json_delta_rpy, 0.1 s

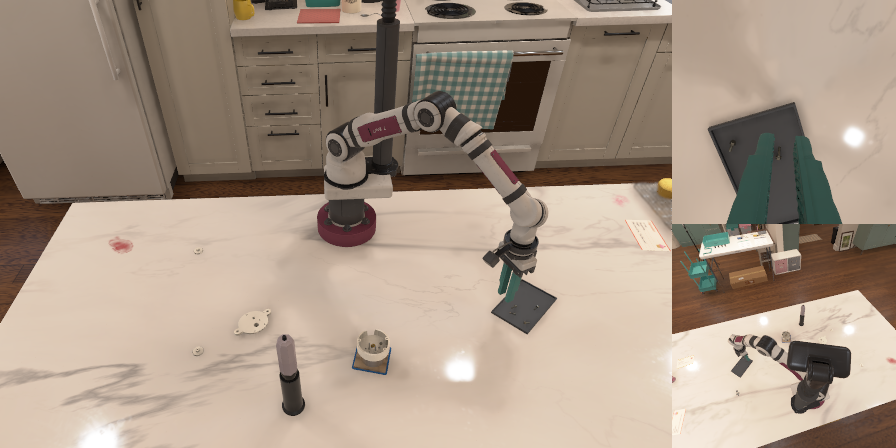R 339 356 72, -1 1 -100, -93 -38 1, 15. Camera 1133 -48 964, -77 1 -64, 3 100 -2

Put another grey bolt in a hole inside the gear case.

{"arm": {"position": {"x": -6.6, "y": 13.2, "z": -7.4}, "rotation": {"roll": -0.3, "pitch": -0.6, "yaw": -0.6}}}
